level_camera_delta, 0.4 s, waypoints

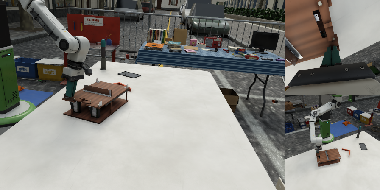R -303 405 1000, -19 98 -8, -40 -15 -90, 6. Base. Camera 1266, 2 36 93, 100 -7 0

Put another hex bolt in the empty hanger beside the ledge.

R498501501500500500494 B500500500
